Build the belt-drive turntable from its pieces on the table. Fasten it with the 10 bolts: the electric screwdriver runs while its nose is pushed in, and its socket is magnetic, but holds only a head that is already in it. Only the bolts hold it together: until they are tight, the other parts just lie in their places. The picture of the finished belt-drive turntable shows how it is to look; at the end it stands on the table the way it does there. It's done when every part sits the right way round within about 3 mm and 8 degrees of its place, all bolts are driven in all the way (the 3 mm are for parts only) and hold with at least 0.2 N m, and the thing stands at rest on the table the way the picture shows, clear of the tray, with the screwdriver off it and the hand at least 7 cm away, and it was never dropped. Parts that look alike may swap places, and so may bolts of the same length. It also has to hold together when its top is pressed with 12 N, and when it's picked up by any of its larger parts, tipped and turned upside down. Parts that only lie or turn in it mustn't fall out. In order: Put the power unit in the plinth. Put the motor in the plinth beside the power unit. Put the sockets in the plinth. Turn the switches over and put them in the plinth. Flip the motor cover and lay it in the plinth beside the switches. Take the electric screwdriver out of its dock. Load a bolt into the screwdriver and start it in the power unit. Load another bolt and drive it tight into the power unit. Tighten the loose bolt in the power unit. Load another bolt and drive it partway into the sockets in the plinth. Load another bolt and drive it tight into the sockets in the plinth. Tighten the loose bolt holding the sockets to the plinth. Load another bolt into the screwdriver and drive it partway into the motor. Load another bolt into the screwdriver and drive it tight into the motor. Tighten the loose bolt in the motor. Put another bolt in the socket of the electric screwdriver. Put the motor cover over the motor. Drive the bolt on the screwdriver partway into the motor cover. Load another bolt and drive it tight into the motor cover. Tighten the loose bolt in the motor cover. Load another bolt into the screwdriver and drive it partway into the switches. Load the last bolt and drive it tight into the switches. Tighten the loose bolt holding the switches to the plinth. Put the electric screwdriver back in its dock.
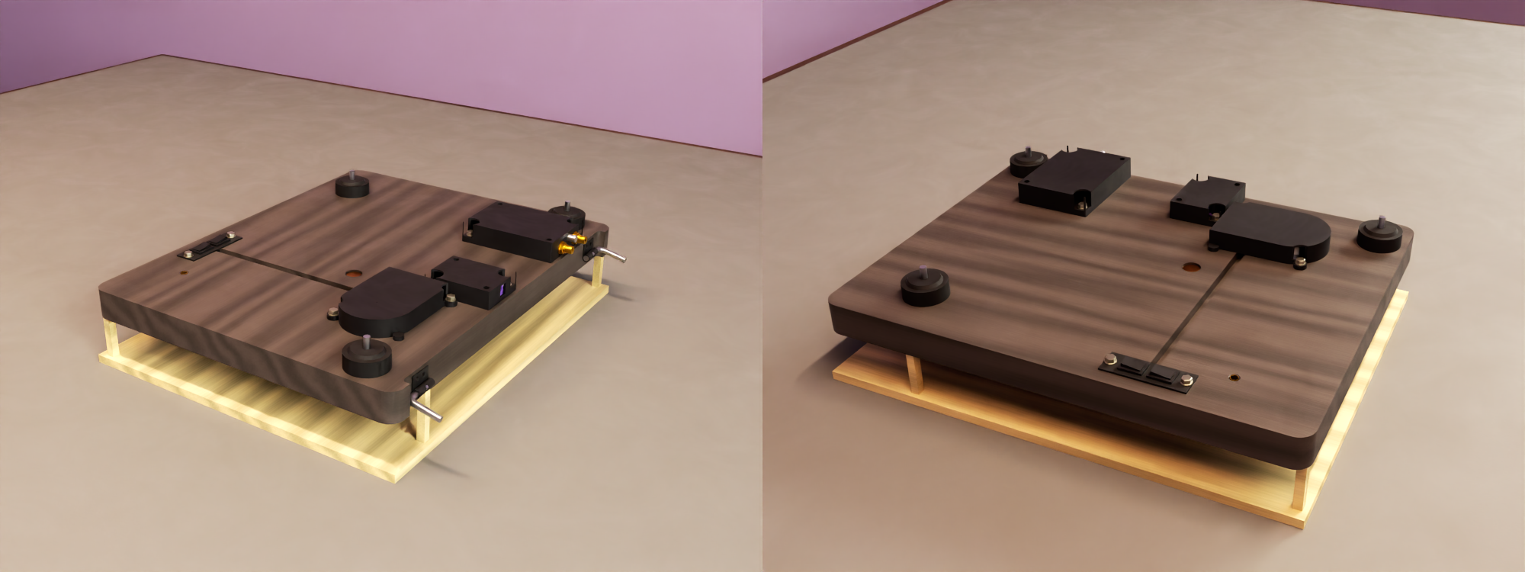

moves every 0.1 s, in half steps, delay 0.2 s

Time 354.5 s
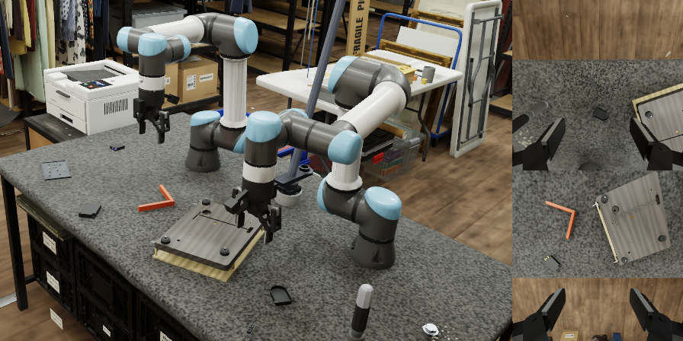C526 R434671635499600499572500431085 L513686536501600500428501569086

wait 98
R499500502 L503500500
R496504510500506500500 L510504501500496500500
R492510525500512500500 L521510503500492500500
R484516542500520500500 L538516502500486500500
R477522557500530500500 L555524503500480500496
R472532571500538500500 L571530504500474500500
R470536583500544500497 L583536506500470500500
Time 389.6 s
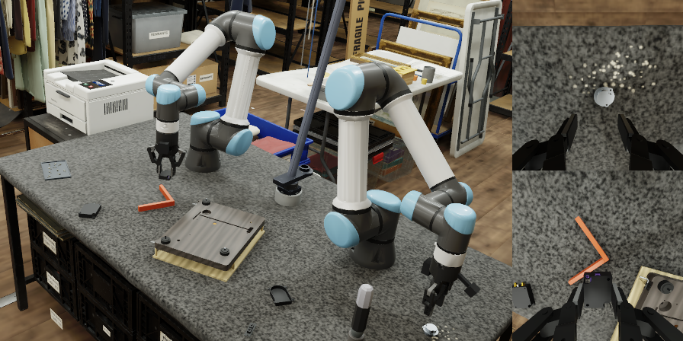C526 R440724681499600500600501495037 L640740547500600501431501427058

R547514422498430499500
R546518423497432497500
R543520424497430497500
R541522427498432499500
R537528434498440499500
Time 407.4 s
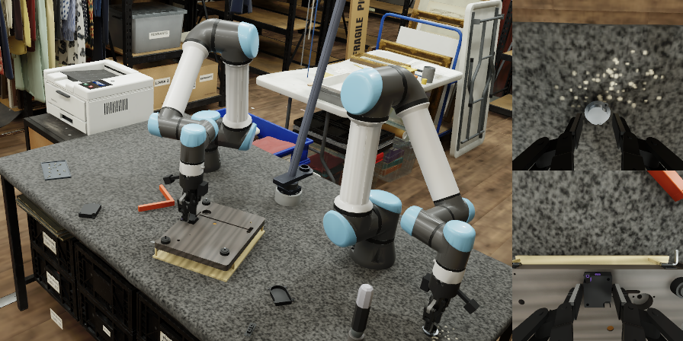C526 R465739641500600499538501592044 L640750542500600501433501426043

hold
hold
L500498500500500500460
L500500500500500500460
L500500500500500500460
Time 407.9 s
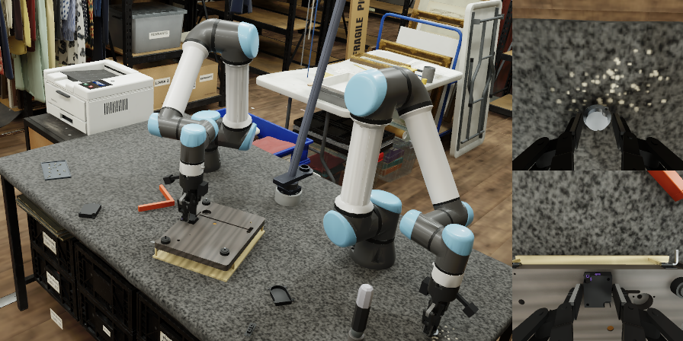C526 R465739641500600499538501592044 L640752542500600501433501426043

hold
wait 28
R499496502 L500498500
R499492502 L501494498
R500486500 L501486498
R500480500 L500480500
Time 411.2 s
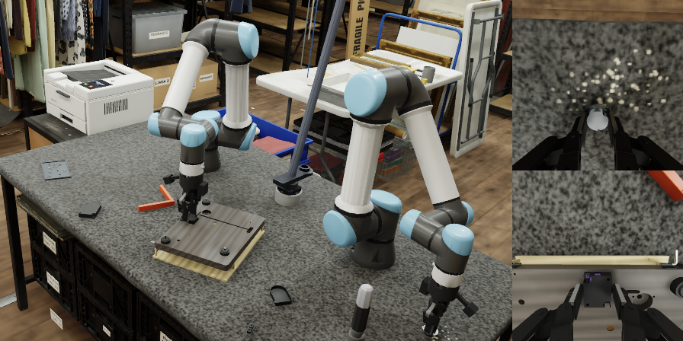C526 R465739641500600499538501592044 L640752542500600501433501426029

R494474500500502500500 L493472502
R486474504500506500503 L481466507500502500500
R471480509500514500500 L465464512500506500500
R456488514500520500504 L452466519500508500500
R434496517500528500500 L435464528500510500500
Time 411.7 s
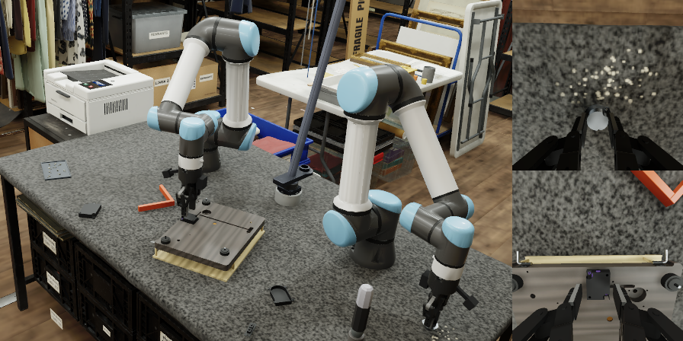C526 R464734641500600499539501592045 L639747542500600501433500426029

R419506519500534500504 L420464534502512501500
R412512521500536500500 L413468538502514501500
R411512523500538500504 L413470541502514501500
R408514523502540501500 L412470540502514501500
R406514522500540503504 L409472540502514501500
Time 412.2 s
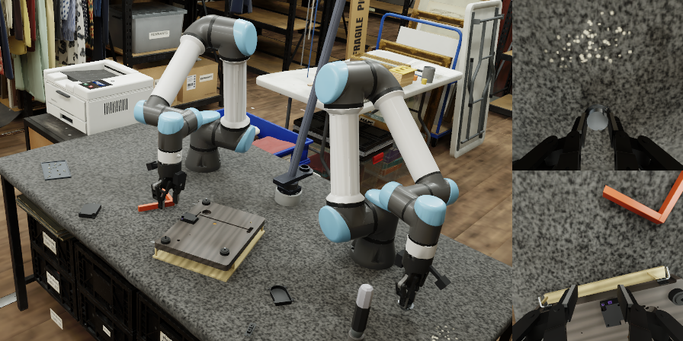C526 R447733645500600499561501579056 L622737549501600500426501432029

R408514520500538503500 L408476541502514501500
R408514523500538500504 L405476542502514501500
R405514523500540500500 L404478543503514503500
R405512523500540503504 L406482543503514503500
R405514523500540503500 L408484544500514503500
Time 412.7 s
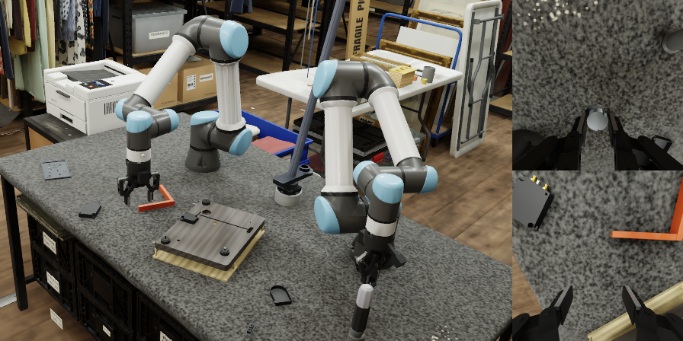C526 R421737651500600499586501551068 L597730561501600500418501443029

R406514522500540500504 L409484546500514503500
R409514521500538500500 L411484547502514501500
R412512521502536501503 L410486548502514501500
R421512521502534501500 L410488551500514503500
R434508517500528503500 L410490554502514504500
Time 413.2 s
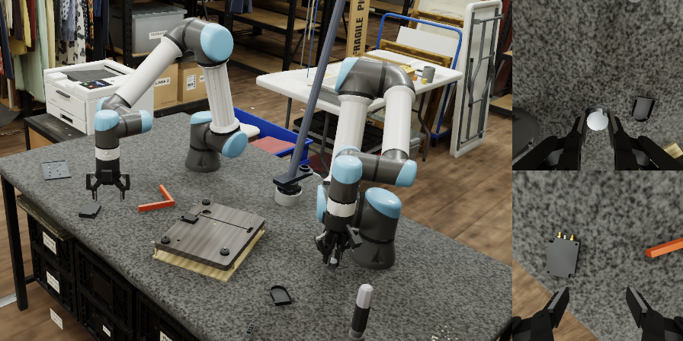C526 R393741658500600499599500512077 L570724574502600500410502455029

R454506513500520503500 L413490557503514503500
R468502509499514502500 L413490557502514501500
R483502504 L414492558502514501500
R496500502500502500504 L416494562503514503500
L416496562503514503500
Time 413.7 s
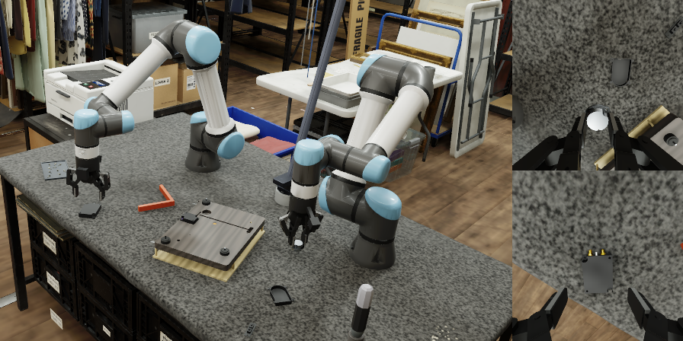C526 R376743663499600499599501488081 L546721589502600500405501468029

R500500500 L417496561500514503500
R500502500500500500497 L419498565502514501500
L421500569503514503500
R500500500 L421500572503514503500
L422502570502514501500
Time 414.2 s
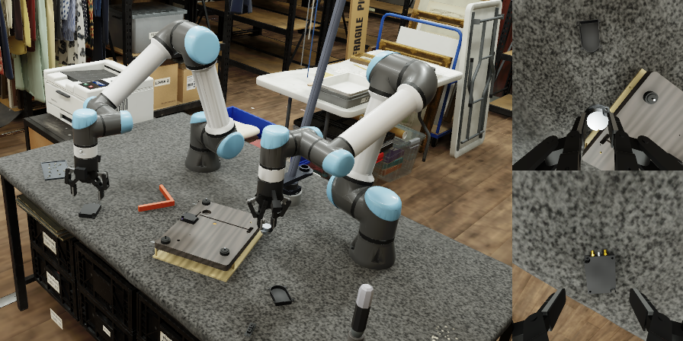C526 R376743663499600499599501487082 L523720606502600500402502481029

L425506570502514501500
L427508574503514503500
L431510575503514503500
L433512577502514501500
L433516577502514501500
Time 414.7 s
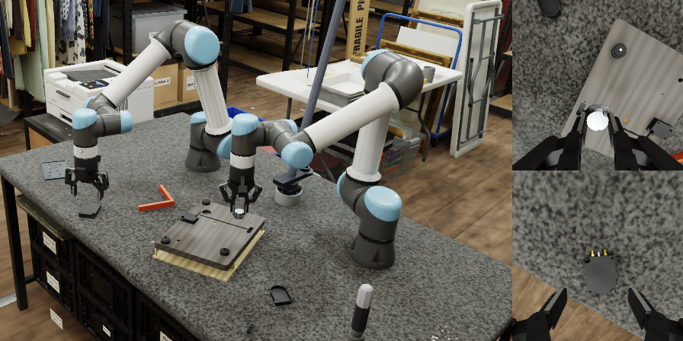C526 R376743663499600499599501487082 L503721626501600501400501494029

L433520577502514501500
L438526571502512501500
L450528557502510504500
L460530545502508504500
L471532533502506501500
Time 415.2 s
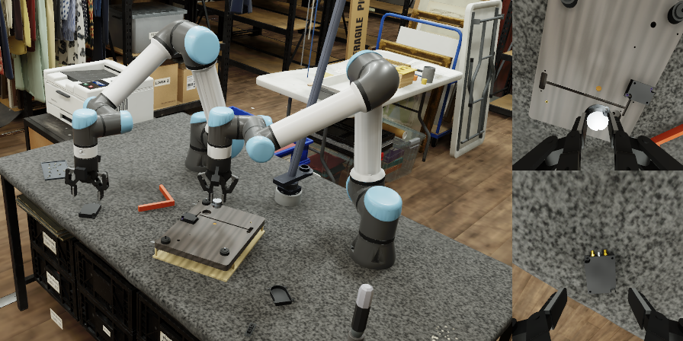C526 R376743663499600499599501487082 L486724645502600500400502506029

L481530518502504501500
L492524506
L497518503
L499512502
hold
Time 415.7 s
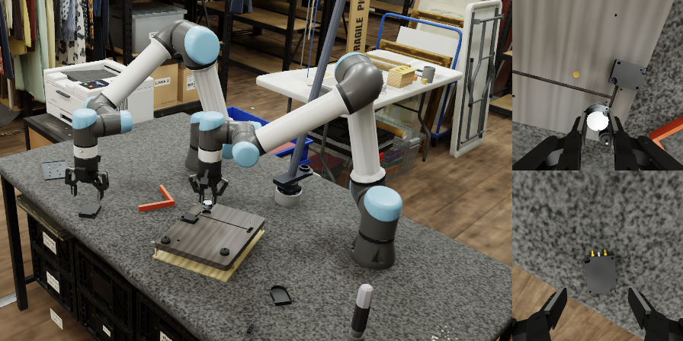C526 R376743663499600499599501487082 L478733654501600501401500512029

hold
hold
hold
hold
hold
L500500500
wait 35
L500500500
L500502500
L499504502500502500500
L499506502
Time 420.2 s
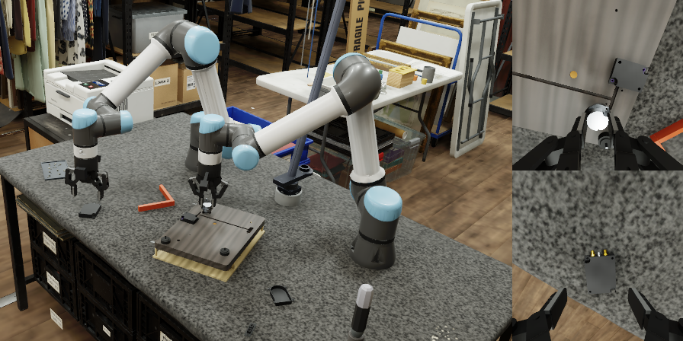C526 R376743663499600499599501487082 L478735654500600501401500512029

L500508500
L500508500
L500508500
L499508502
L499508502
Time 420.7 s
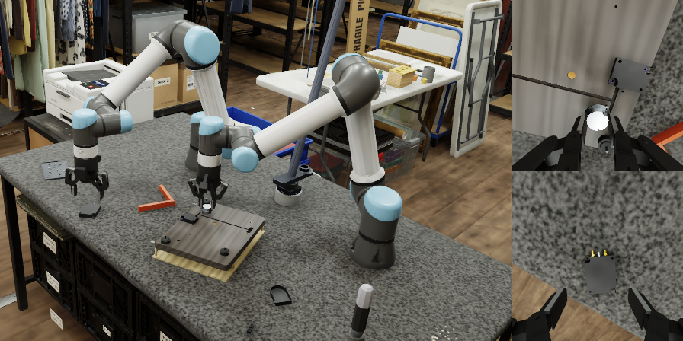C526 R376743663499600499599501487082 L478736654500600501401500513029

L500500500
hold
hold
hold
hold
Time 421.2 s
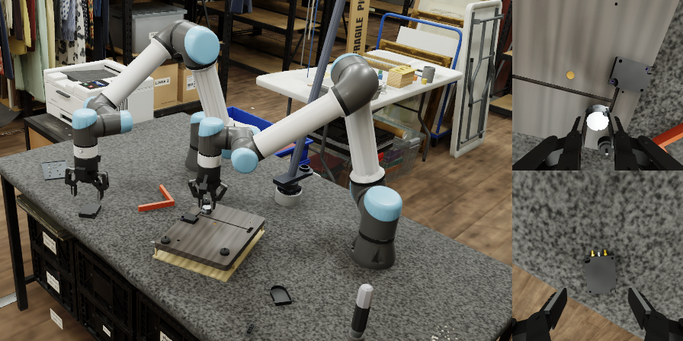C526 R376743663499600499599501487082 L478737654500600501401500513029

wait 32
L499500502500502500500
L499502502
L500502500
hold
L503504500
L502502501
hold
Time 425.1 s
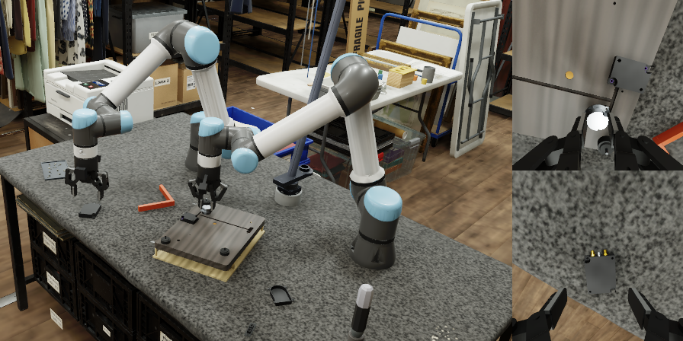C526 R376743663499600499599501487082 L478737655500600501401500514029

hold
hold
hold
L500502500
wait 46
L499500502
L500500500
hold
L500500500
L502502501
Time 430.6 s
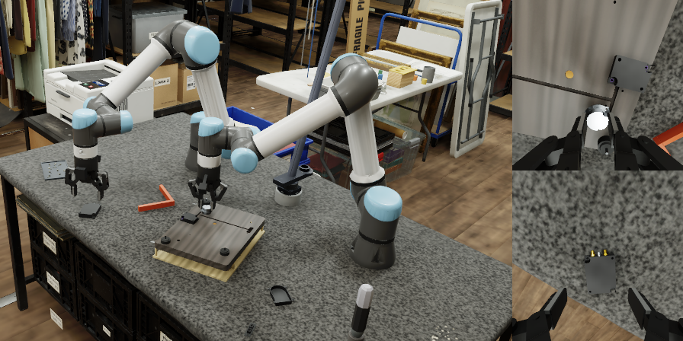C526 R376743663499600499599501487082 L478737655500600501401500514029

hold
L502502501
L499502502
L499502502
L499502502
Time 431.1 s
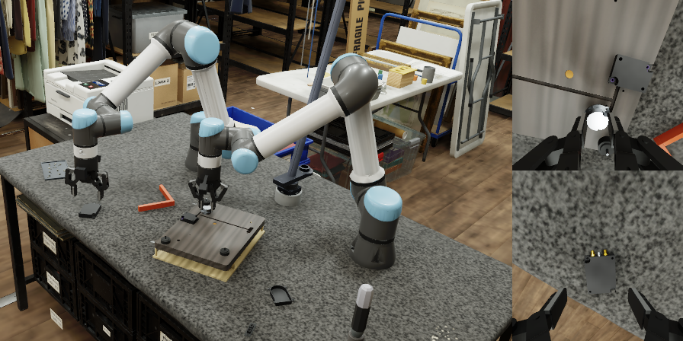C526 R376743663499600499599501487082 L478738655500600501401500514029

L498502499
L500502500
L500502500
L500502500
L500504500
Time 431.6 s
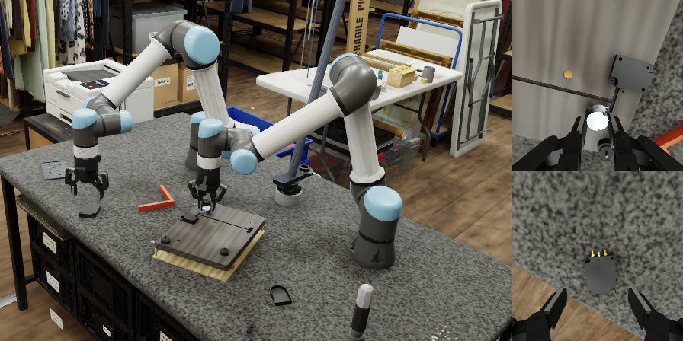C526 R376743663499600499599501487082 L478739655500600501401500514029

hold
L500502500
L500502500
hold
L500502500
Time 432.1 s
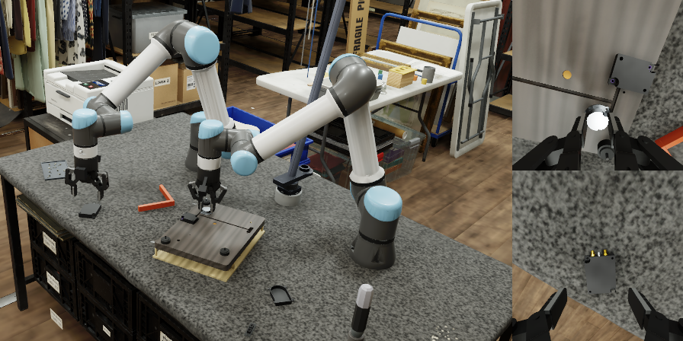C526 R376743663499600499599501487082 L478739655500600501401500514029

hold
L500502500
hold
hold
hold
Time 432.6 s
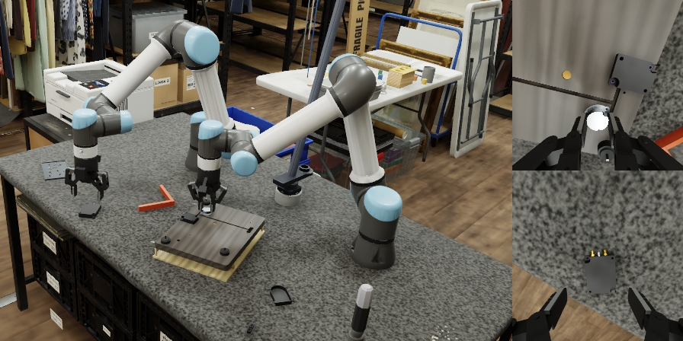C526 R376743663499600499599501487082 L478740655500600501401500514029

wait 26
L500502500500500500515
L500502500500500500507
hold
hold
L500500500
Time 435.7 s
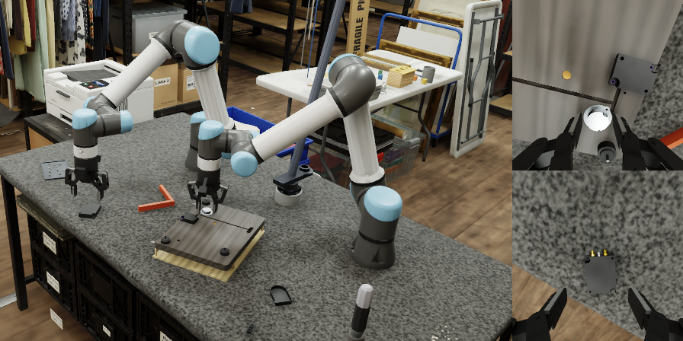C526 R376743663499600499599501487082 L478740655500600501401500514036

hold
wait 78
R500500500500500500493
R502508494500496500500
R505520491500492500490
R506532490500490500500
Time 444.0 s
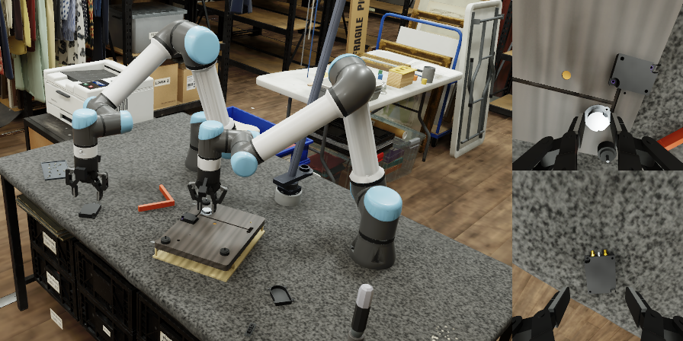C526 R376743663499600499599501487074 L478740655500600501401500514037

R508540488500492500500
R507540492500494500500
R500532497
R497520500
R499512502
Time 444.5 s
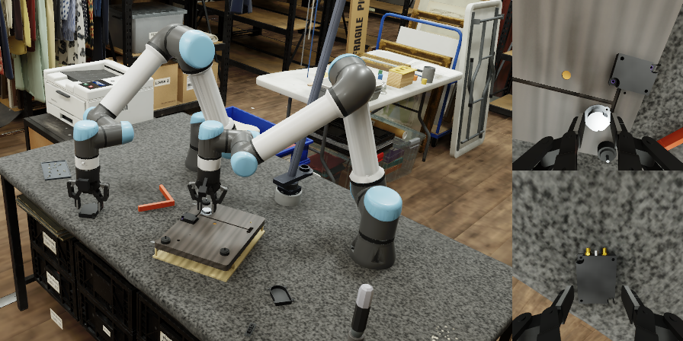C526 R377752660499600499600501494066 L478740655500600501401500514037

R500506500
hold
hold
R500500500500500500460
R500500500500500500460
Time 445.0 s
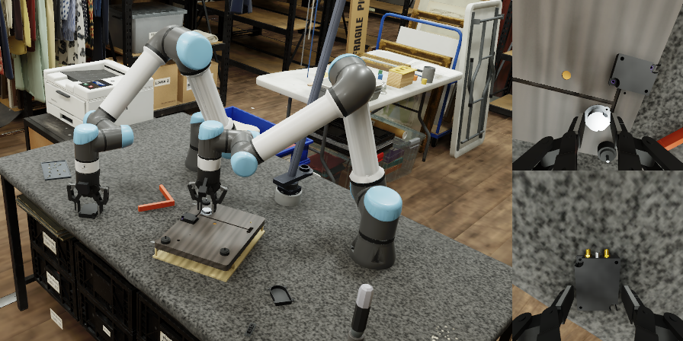C526 R377755660499600499600501494066 L478740655500600501401500514037

R500500500500500500460
R500500500500500500490
R500500500500500500490
R500500500500500500490
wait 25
R500496500 L500496500
R500492500 L500490500
R500486500 L500482500
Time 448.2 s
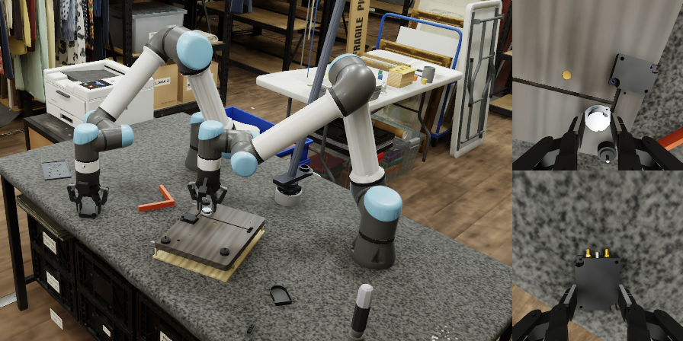C526 R377755660499600499600501494053 L478740655500600501401500514037

R501478498 L501476498
R505466497500496500500 L502468491500498500500
R512456495500492500500 L507464480500494500504
R523444489500486500500 L513462461500486500500
R531434482500480500500 L518464444500480500500
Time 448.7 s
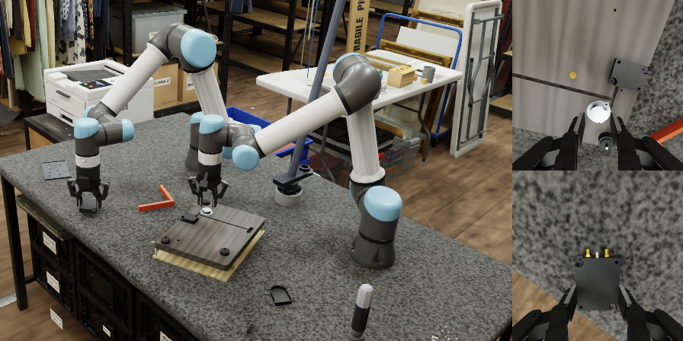C526 R378750660499600499600501495053 L478735654500600501401500513037

R545428476501474498500 L524470428501476498500
R558428471501470498500 L526476416500472497500
R563434465500470500500 L527480412498470499500
R567438460501468498500 L528484407498470499503
R574444458501468498500 L528492407498470499500
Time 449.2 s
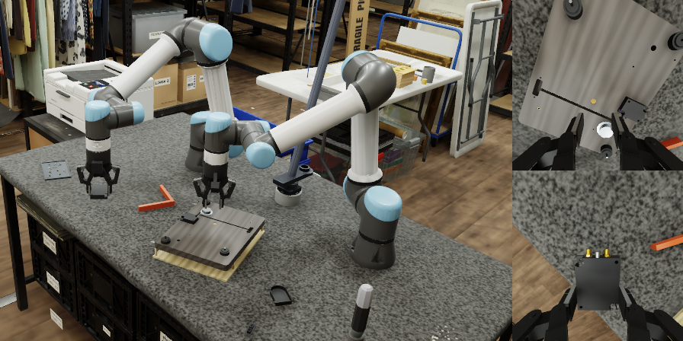C526 R390730654499600499598501519053 L484725635500600502400500490041

R582450455501468498500 L526496403498470499504
R583458454500468500500 L526500403498470499500
R588468452498468499500 L527500399498468499500
R588478452500468497500 L530502402498468499500
R588486452501468498500 L533506404498470499504
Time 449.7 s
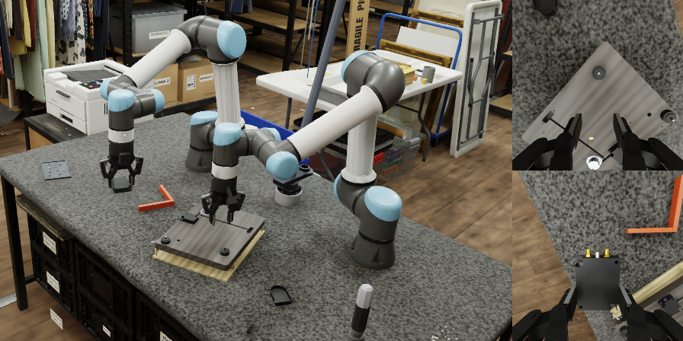C526 R412716641499600499588502548053 L492723609500600501407500462046

R589498453500468500500 L532510409498470499500
R592506453498468499500 L530514409498470499500
R588518455498468499500 L530516409498470499500
R582528455498468499500 L531516410497470500504
R577540458500468500500 L532518409497470500500
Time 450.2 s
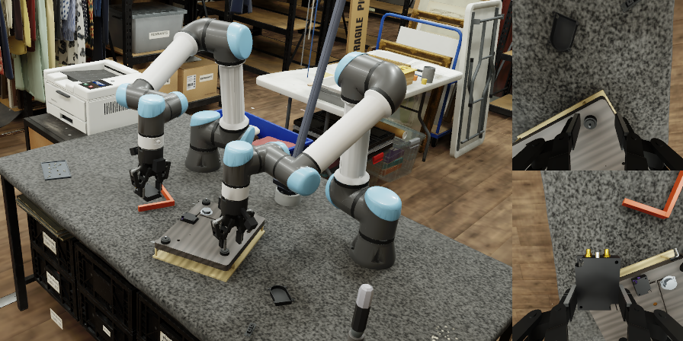C526 R437715628499600499569501572053 L501726583500600501423501437050

R571548464500470500500 L531520407498470499500
R563554468498474499500 L529522406498468499500
R552556474498476499500 L527526406498468499504
R537554482498482499500 L525534410498470499500
R525546487498488499500 L523538416497472500500
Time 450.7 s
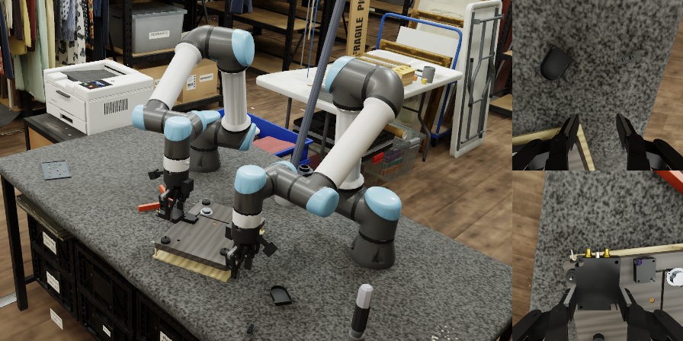C526 R457727618499600500546501589053 L510731557500600501445501416058

R512536492 L521534431497476500500
R504524498500498500500 L518528446497480500500
R500516500 L513522464498486499500
R500512500 L508514475498492499504
L504506490
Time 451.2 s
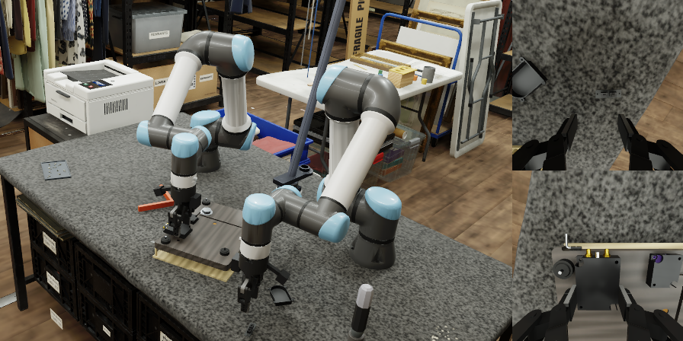C526 R461737616500600500538500592053 L515740538500600500466500406058

L501502498499498502500
L500500500499500502497
L500498500500500500500
hold
L500500500
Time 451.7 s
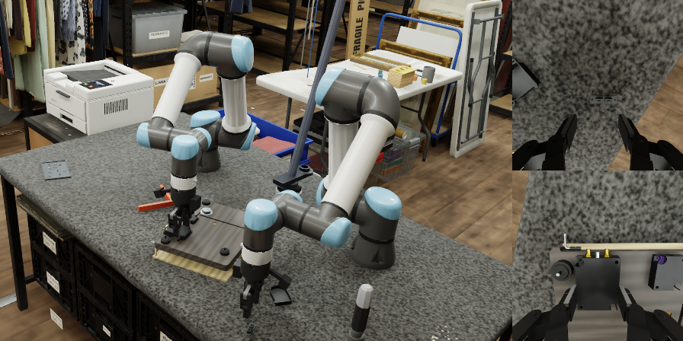C526 R461738616500600500538501592053 L516742535500600500468500405058

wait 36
R498502499
R498506499
R498508499
R498506499
R498506499
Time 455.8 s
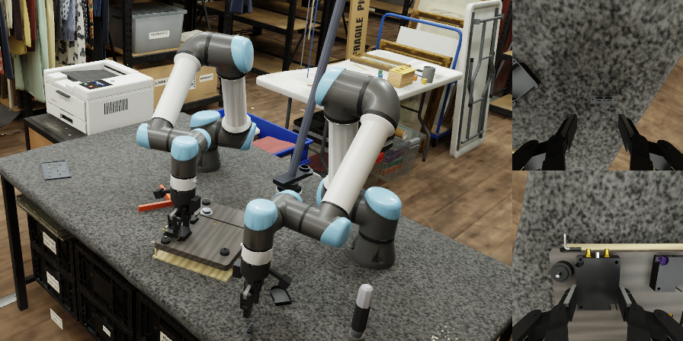C526 R461739615500600500538500592053 L516741536500600500468500405059

R500506500
R500506500
R500506500
R500500500
hold
hold
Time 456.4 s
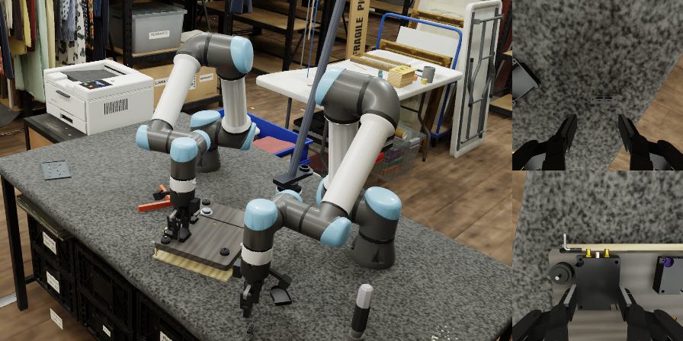C526 R461740615500600499538501592053 L516741536500600500468500405059

hold
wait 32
R502500501500500500515
R502500501500500500507
R500500500
hold
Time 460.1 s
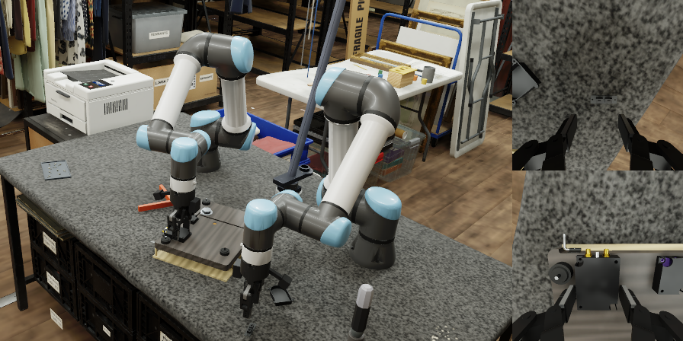C526 R461740615500600499538501592070 L516741536500600500468500405059

hold
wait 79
L501502498500500500493
L501510493
L502520489500500500485
L502530486
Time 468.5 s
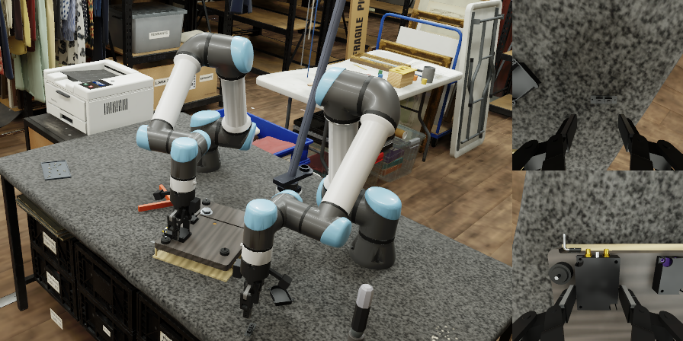C526 R461740615500600499538501592060 L516742535500600500468500405058

L502538489
L502538494
L503532497
L501522498
L500512500
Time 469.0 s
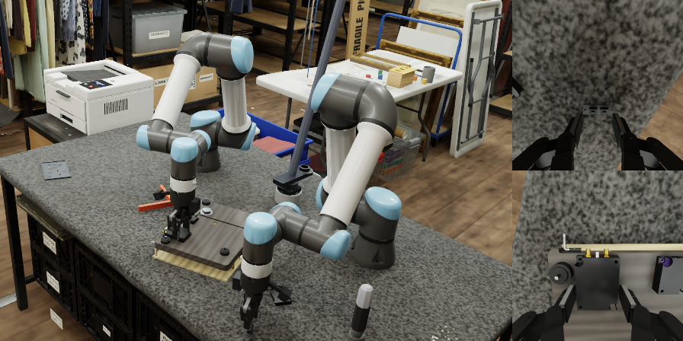C526 R461740615500600499538501592060 L517750533500600500468500405043

hold
L500502500
L500500500500500500460
L500500500500500500460
L500500500500500500467
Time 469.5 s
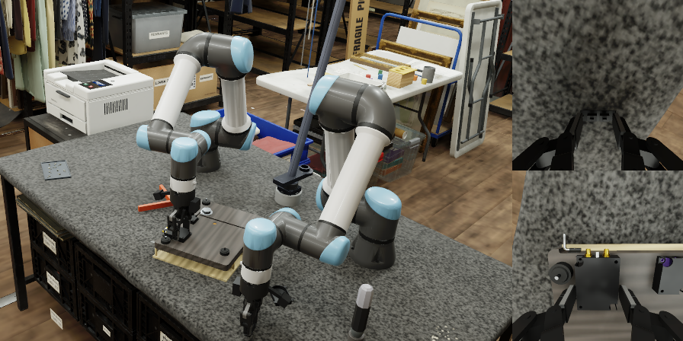C526 R461740615500600499538501592060 L517753532500600500468500405043

L500500500
hold
hold
hold
hold
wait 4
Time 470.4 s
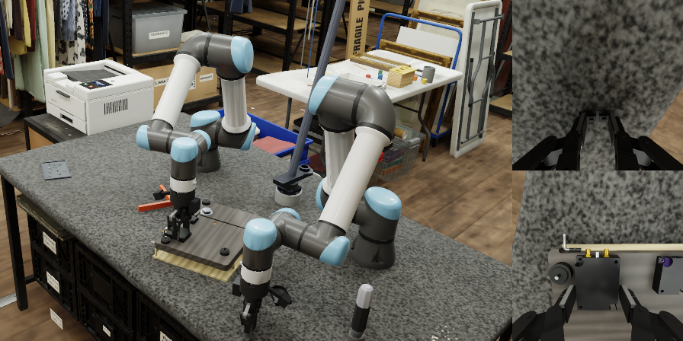C526 R461740615500600499538501592060 L517753532500600500468500405031

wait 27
R500498500
R500494500
R500490500
R500484500
R498476499500502500500
R500470500497508500500
R500466503497516500500
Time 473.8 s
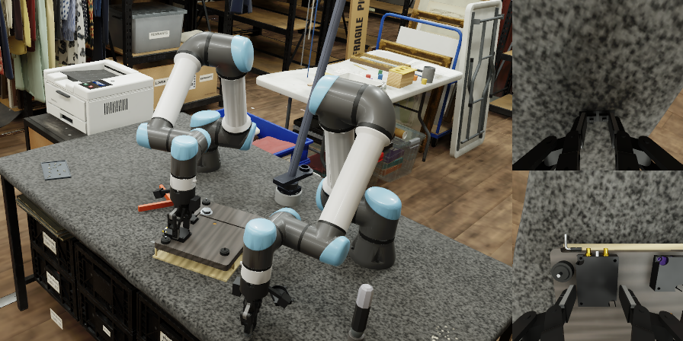C526 R461738615500600499538501592060 L517753532500600500468500405031

R500466503496528502500
R502468501493540502504 L500498500
R503472503492554501500 L500496500
R502474504490564499497 L500490500
R502476507490566499500 L500484500
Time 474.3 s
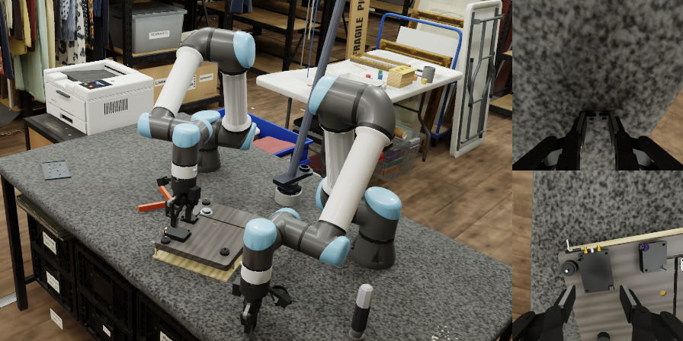C526 R461730616499600496553504585062 L517753532500600500468500405031

R502476507487566499500 L499478502
R502474507486568498500 L495472509506504500500
R503474505487568497500 L488466519513512501500
R503476505487568494500 L478464534523520501500
R502474507485568492500 L468464549533526502500
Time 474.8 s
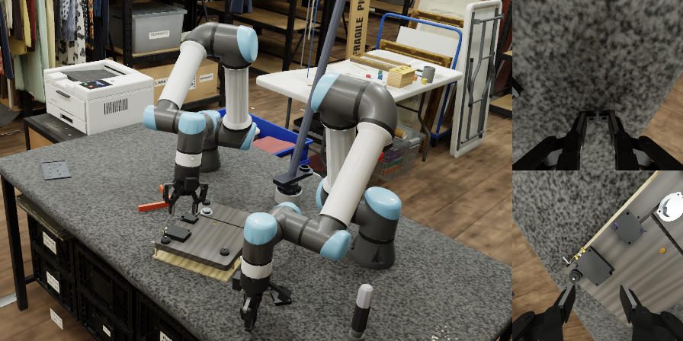C526 R462722617495599486595510531062 L517748533500600501467501406031

R500476506485566492505 L459464562543534506500
R502476504484566491503 L451462574550540510500
R503476505484566491500 L447460579553542512500
R503474505484566488500 L446458580555542516500
R503474505482566487500 L446456580557540520500
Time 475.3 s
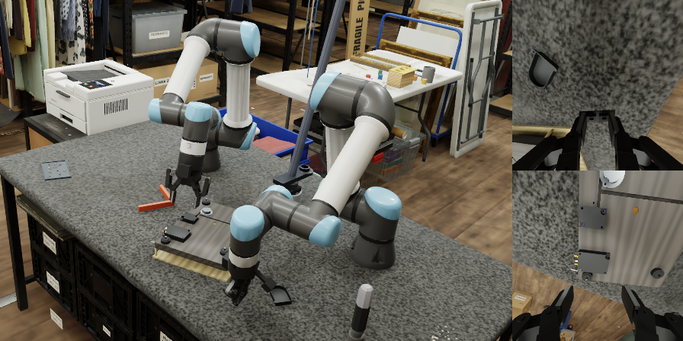C526 R462715619490597477594501467065 L507738548501595532442527423031

R503478508481564486500 L445456577558536525500
R503476508482564484500 L445456577558532527500
R502474507480564483505 L447458579559530530500
R500474506480562483500 L450458578558526535500
R502474507479562482500 L450456578559524536500
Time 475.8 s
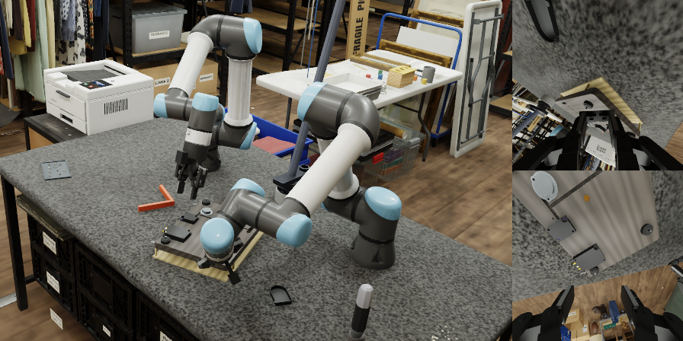C526 R463708621486594468555481419065 L492726569504568573414539468031

R502474507479562479497 L450456576558518537500
R502474507479562479500 L450456576558514540500
R502474504477562477500 L447458576559510542500
R503476505477560475500 L445458574559506542500
R502476507477560475500 L447458573559500542500
